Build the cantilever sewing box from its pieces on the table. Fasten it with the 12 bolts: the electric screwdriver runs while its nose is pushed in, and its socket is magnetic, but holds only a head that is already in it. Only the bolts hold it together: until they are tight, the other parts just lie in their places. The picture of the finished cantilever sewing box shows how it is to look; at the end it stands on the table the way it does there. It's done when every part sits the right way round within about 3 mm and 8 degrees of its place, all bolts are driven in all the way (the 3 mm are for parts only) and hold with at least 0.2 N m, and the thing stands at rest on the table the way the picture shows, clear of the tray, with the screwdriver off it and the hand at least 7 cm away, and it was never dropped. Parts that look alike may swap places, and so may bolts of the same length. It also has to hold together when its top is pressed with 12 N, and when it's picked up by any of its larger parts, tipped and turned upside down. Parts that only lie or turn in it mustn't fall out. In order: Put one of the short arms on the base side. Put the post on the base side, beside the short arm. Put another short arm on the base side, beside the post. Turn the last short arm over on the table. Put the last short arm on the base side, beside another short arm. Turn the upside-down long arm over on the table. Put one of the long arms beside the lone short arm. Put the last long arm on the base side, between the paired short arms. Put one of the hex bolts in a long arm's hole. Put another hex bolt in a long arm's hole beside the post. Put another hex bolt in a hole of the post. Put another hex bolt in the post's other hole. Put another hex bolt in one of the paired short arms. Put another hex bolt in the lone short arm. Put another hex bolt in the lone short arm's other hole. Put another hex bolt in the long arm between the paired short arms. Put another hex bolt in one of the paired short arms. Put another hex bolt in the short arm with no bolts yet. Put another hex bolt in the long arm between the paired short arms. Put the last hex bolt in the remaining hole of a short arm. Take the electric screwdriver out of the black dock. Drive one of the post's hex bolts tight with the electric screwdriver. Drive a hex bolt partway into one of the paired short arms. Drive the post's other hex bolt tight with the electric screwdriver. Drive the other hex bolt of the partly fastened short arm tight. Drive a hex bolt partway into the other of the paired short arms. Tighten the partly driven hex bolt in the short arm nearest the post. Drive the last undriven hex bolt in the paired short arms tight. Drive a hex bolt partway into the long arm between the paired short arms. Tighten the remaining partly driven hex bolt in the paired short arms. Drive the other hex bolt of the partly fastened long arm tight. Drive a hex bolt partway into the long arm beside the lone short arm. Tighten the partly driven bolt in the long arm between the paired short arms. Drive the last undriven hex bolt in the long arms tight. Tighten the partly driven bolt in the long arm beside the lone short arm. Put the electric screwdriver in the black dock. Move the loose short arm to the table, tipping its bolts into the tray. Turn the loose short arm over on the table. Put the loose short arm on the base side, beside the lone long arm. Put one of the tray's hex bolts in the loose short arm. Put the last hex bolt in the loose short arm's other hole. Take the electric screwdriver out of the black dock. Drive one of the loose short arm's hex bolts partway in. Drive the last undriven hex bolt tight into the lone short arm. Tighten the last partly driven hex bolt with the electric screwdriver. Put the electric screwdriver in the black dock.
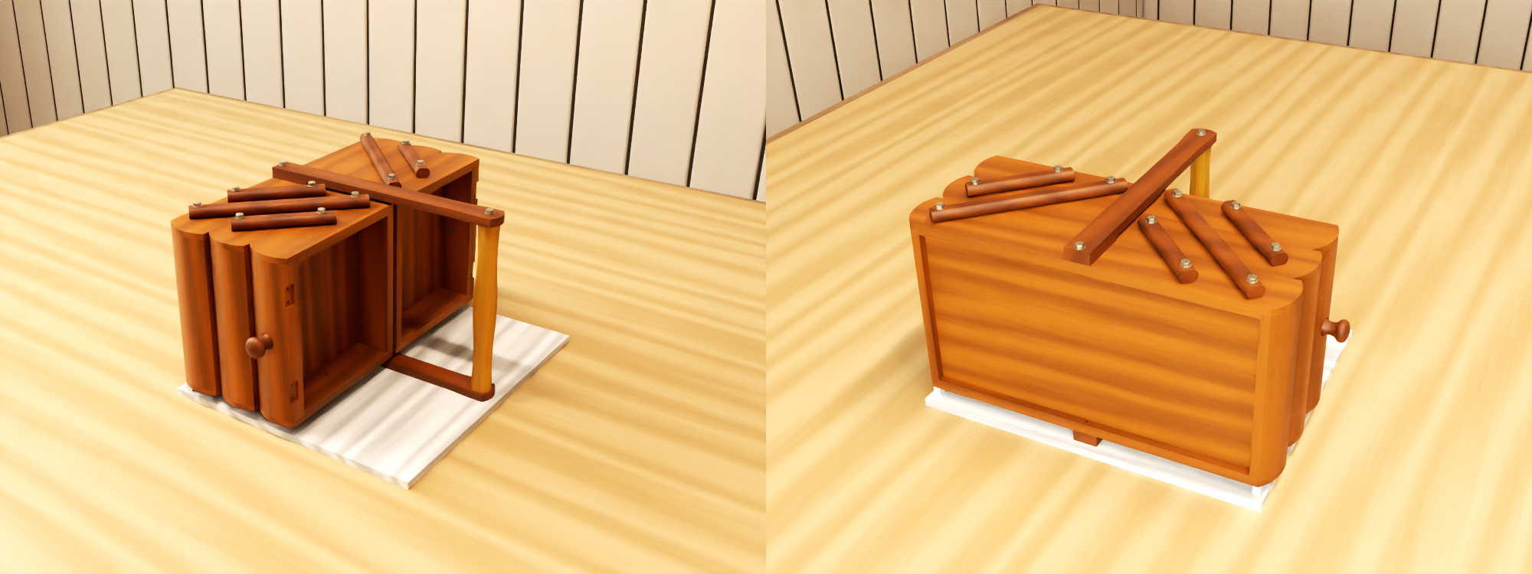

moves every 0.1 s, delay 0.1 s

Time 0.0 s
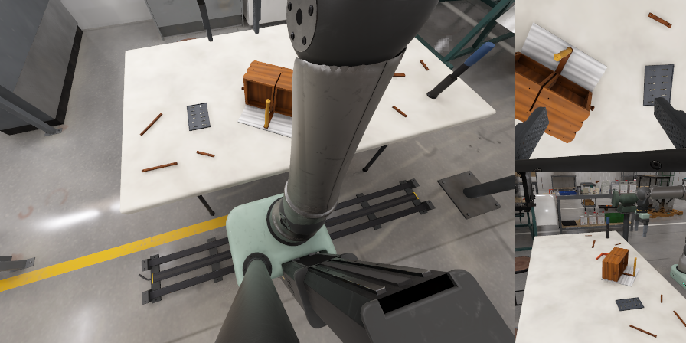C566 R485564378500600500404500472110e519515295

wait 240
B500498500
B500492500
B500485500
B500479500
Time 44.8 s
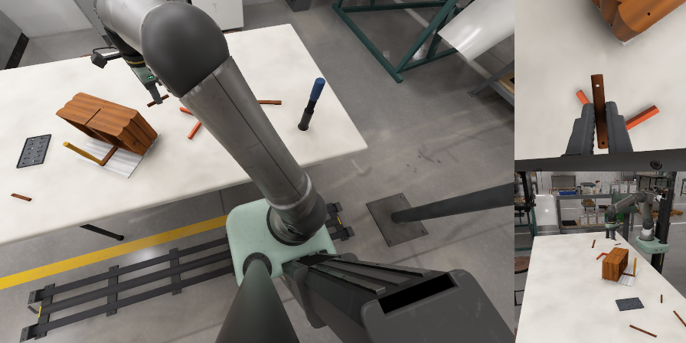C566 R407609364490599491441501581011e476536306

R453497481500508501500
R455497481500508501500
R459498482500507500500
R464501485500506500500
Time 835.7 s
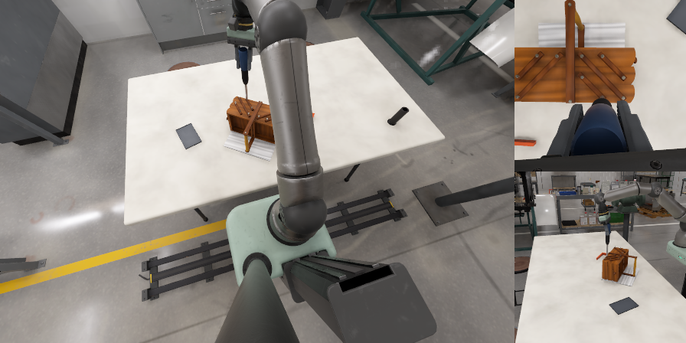C566 R486616418495597475403501525034e511548346

R503500501
R505500501
hold
R501500500
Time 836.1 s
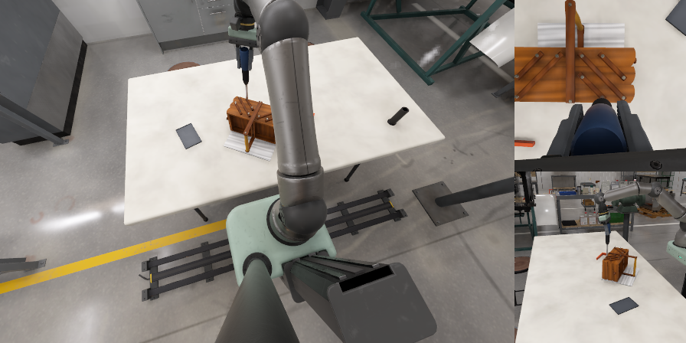C566 R487616418492596474403499526034e512548346

R497500499
R497500499
hold
R500500501
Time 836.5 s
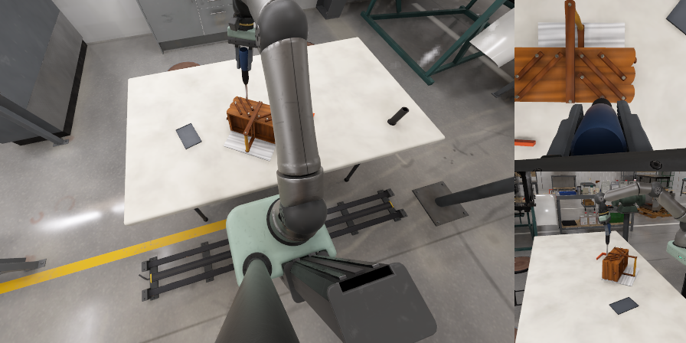C566 R486616418494596474403501526034e512548346

hold
hold
R500500500
hold
hold
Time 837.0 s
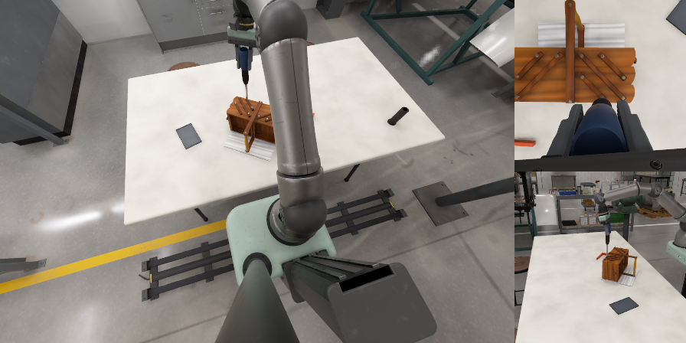C566 R487616418494596474403500526034e512548346

hold
hold
hold
hold
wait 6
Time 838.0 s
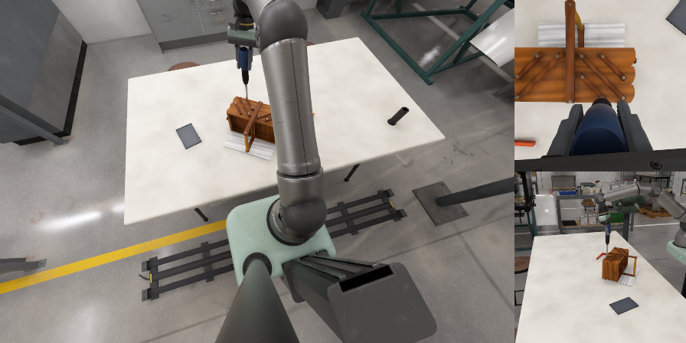C566 R487616418494596474403500526034e512548346

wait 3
R500502500
R500503500
R500503500
R500504500
hold
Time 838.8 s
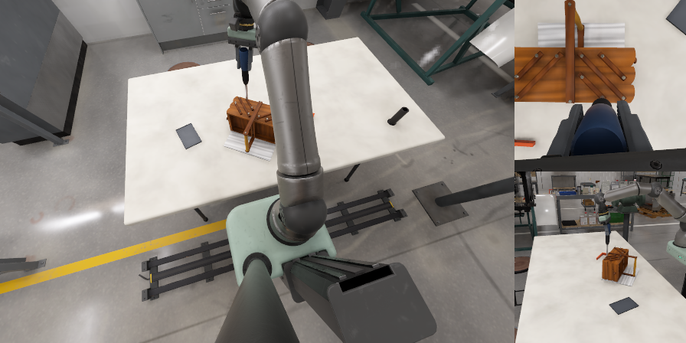C566 R487616418493596474403500526034e512548346

hold
R500504500
hold
hold
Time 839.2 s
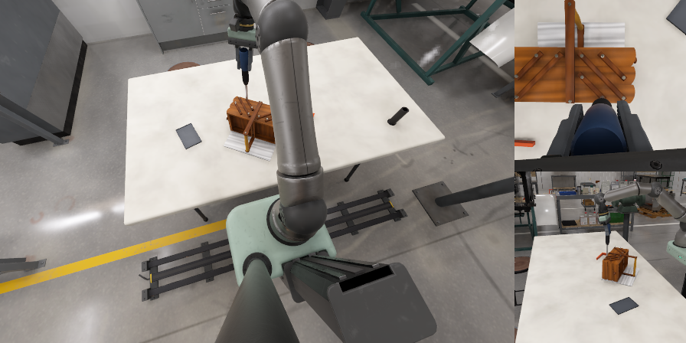C566 R487617418493596474403500526034e512548346

hold
R500504501
hold
R500504500
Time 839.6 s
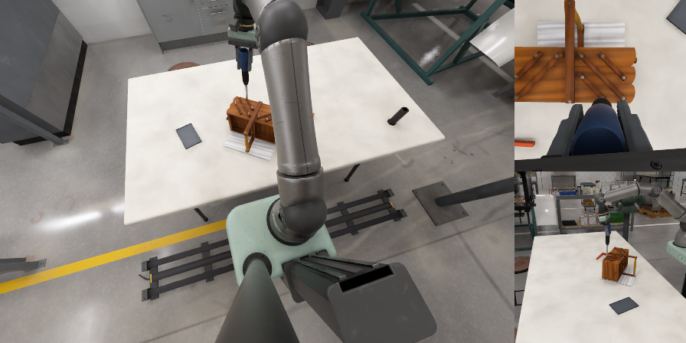C566 R487617418493596474403500526034e512549347

R500504500
R500504500
hold
R500505500
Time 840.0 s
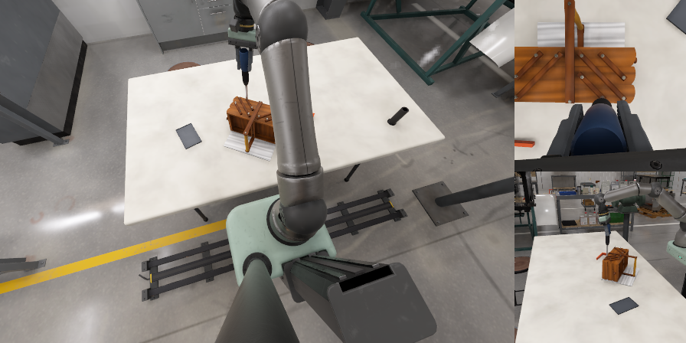C566 R487617418493596474403500526034e512548347

hold
hold
hold
hold
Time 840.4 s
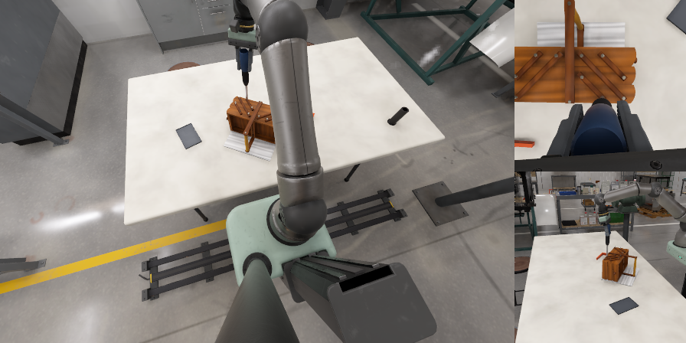C566 R487617418493596474403500526034e512548347

hold
hold
hold
hold
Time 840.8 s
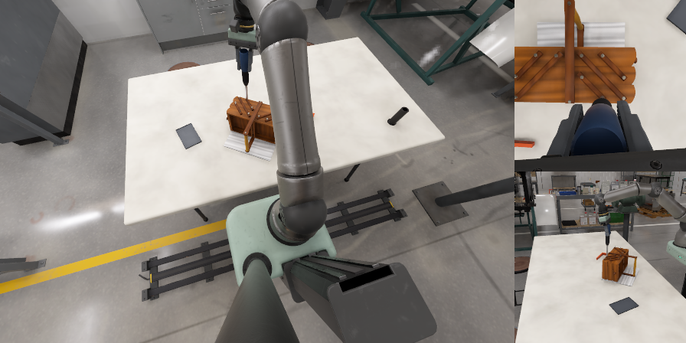C566 R487617418493596474403500526034e512548347

hold
hold
hold
hold
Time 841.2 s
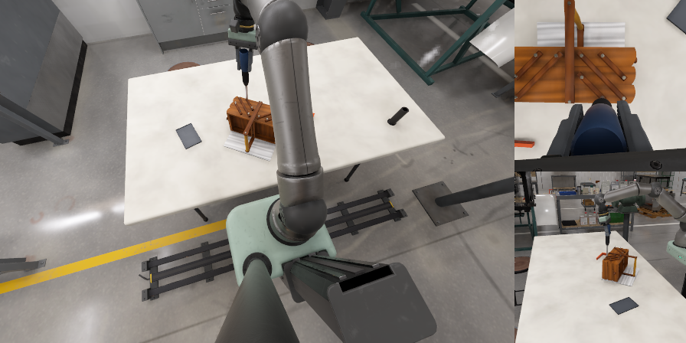C566 R487617418493596474403500526034e512548347

hold
hold
hold
hold
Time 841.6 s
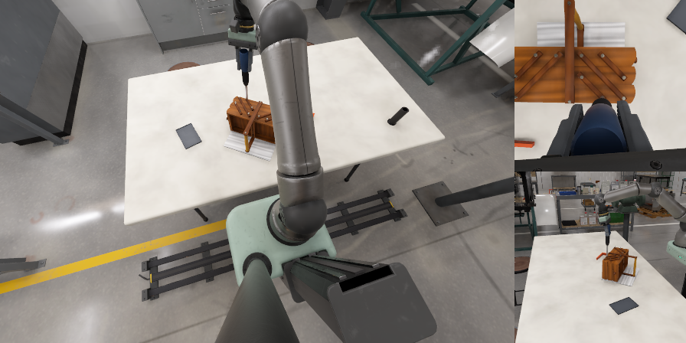C566 R487617418493596474403500526034e512548347

hold
hold
hold
hold
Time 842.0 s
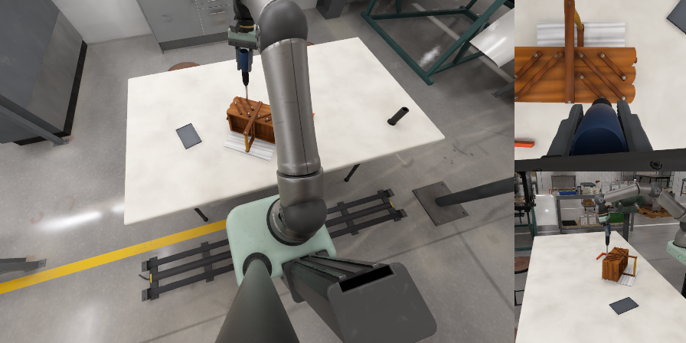C566 R487617418493596474403500526034e512548346

hold
hold
hold
hold
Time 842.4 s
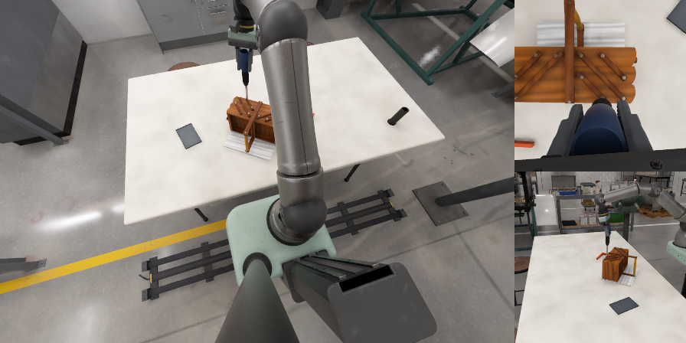C566 R487617418493596474403500526034e512548346

hold
R500503500
hold
R500504500
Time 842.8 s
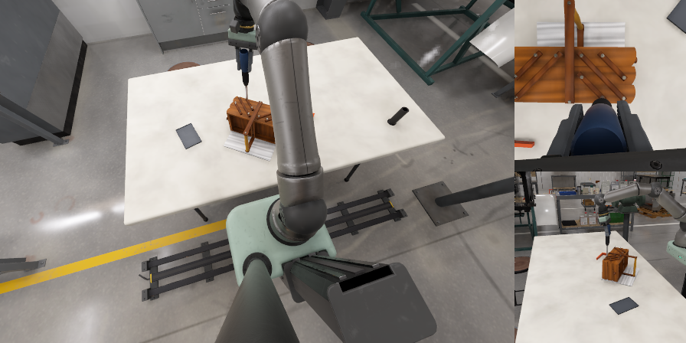C566 R487618418493596474403500526034e512548346

hold
hold
hold
hold
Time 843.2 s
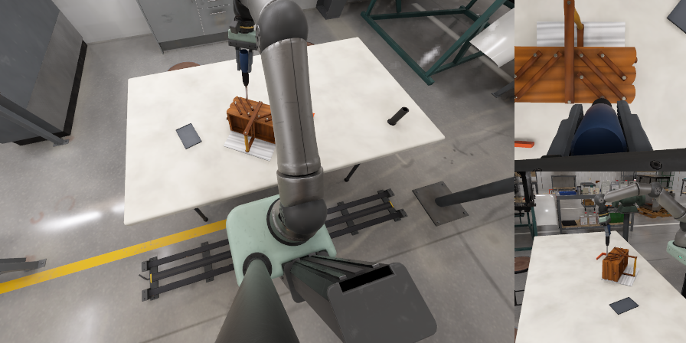C566 R487618418493596474403500526034e512548346

hold
R500504500
hold
hold
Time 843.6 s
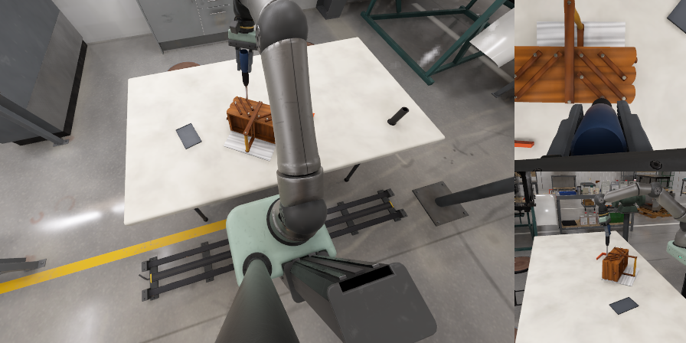C566 R487618418494596474403500525034e512548347

hold
hold
hold
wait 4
R500503501
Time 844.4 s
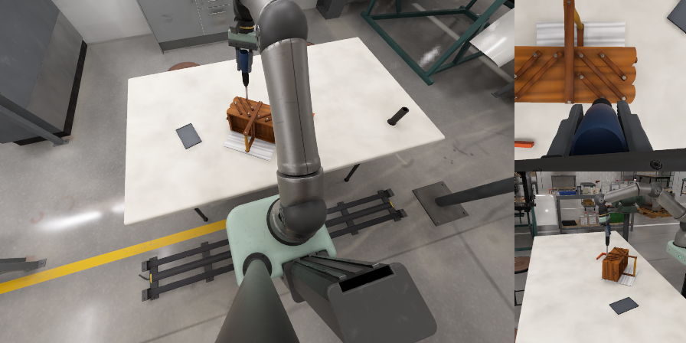C566 R487618418493596474403500525034e512548346

hold
R500503500
hold
hold
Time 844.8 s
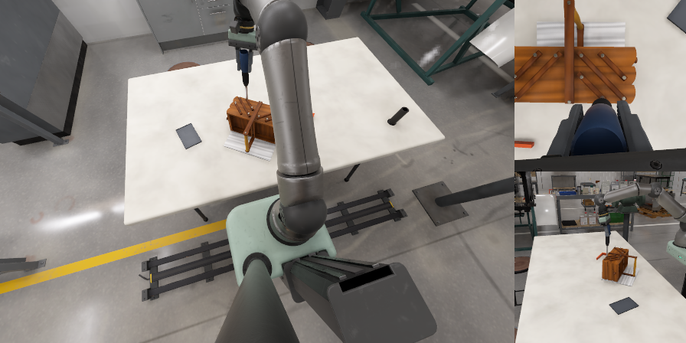C566 R487618418493596474403500525034e512548347

R500504500
hold
hold
hold
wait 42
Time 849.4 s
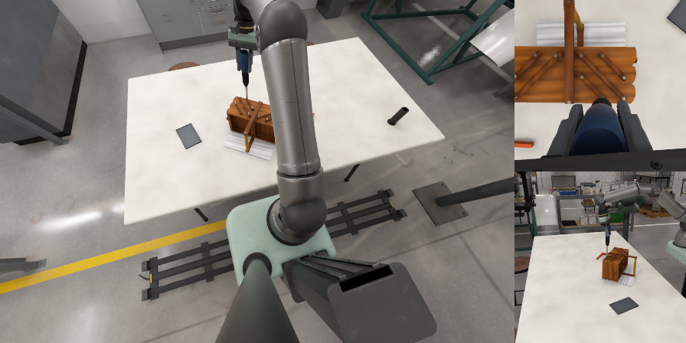C566 R487618418493596474403500526034e512548347

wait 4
R500502500
R500497500
R499491500
R497487499500502500500
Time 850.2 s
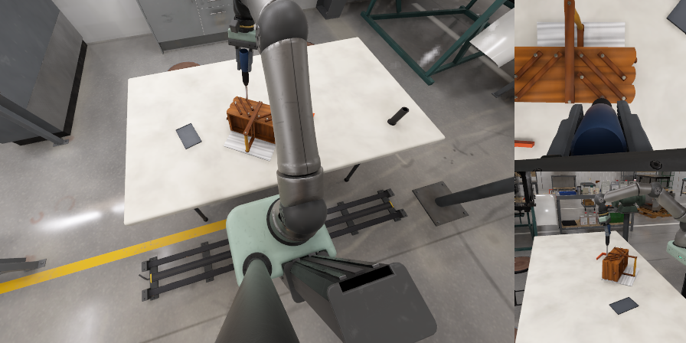C566 R487617418494596474403500526034e512548346

R494484496500503500500
R487490493500505500500
R482495492500505500500
R483497492500504500500
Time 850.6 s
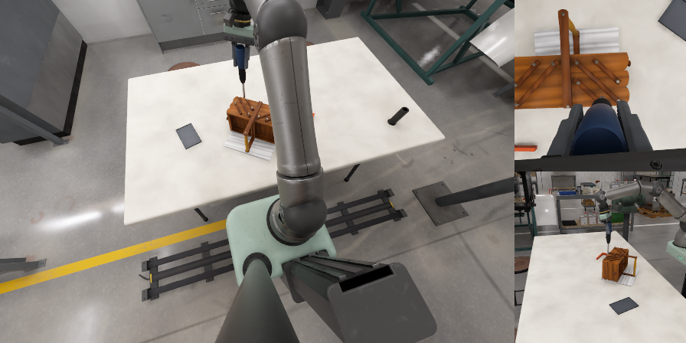C566 R481613416492596475405500532034e510546344

R487499494500504500500
R489500496500503500500
R491500496500503500500
R495501498500503500500
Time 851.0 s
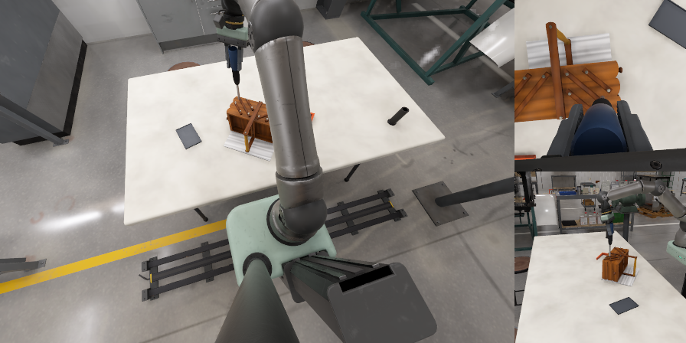C566 R476613413491596475407501537034e508545342

R498502499
R499503500500501500500
R500502499
hold
